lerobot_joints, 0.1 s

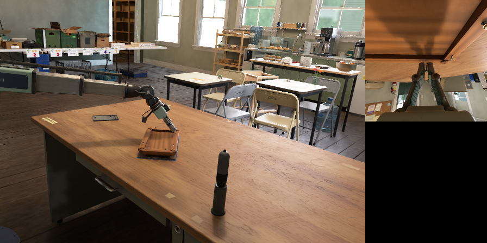R joints 27 83 169 169 -11 -47 18, 863 -449 68, 47 -39 -79, 64 77 0, 6. Torso joints 610. Base. Camera -148 -1502 578, 68 66 -31, 71 -70 6
{"j1.pos": 27.0, "j2.pos": 83.4, "j3.pos": 169.0, "j4.pos": 169.1, "j5.pos": -10.6, "j6.pos": -47.3, "j7.pos": 17.6, "grip.pos": 6, "t1.pos": 610.0, "forward.pos": 0.0, "left.pos": 0.0, "turn_left.pos": 0.0}

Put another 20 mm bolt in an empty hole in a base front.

{"j1.pos": 27.0, "j2.pos": 83.1, "j3.pos": 169.0, "j4.pos": 169.1, "j5.pos": -10.6, "j6.pos": -46.5, "j7.pos": 17.8, "grip.pos": 0, "t1.pos": 610.0, "forward.pos": 0.0, "left.pos": 0.0, "turn_left.pos": 0.0}
